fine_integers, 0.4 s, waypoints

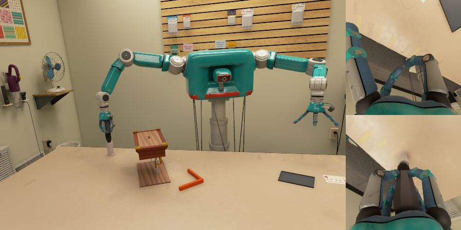R 159 -743 164, 2 -1 -100, -17 -98 0, 25, tips 0 -19 122, 19 0 122, 0 19 123, -17 0 122. L 455 402 201, 0 0 -100, 87 -50 0, 9, tips 0 11 111, 96 0 109, 0 -11 111, -92 0 112. Base. Camera 1636 -368 643, -96 3 -27, 5 100 -7
15941,-74281,16368,31242,-2741,247,2477,0,-1934,12207,1855,0,12210,0,1884,12295,-1702,0,12220,45456,40236,20120,-27205,-15696,-66,866,0,1098,11128,9570,0,10874,0,-1108,11132,-9233,0,11194,0,0,0

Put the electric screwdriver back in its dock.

15953,-74303,15675,31224,-2738,247,1005,100,468,10708,-1543,-400,9612,600,-1532,9929,797,-400,10718,45440,40270,20112,-27207,-15697,-58,890,0,1112,11156,9563,0,10862,0,-1119,11128,-9626,0,10800,-1,-1,1
